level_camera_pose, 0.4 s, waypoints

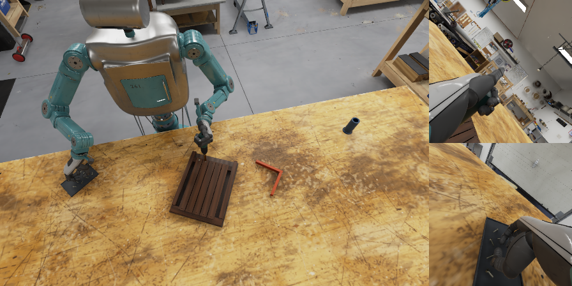R -652 953 428, 7 99 -13, -89 0 -46, 3, tips 18 34 107, 19 60 108, 7 44 74. L -106 708 448, -65 -11 -75, -76 5 65, 0, tips 65 -95 80, 22 -32 68, 5 -29 65. Base. Camera 961, -2 84 54, 100 3 0
R337738357507599487411500454003t500500500i500500500m500500500 L473677362435489425424505565000t500500500i500500500m500500500 B500500500

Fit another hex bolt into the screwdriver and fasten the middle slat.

Rm500500499 Lt499499500i501496494m501494492
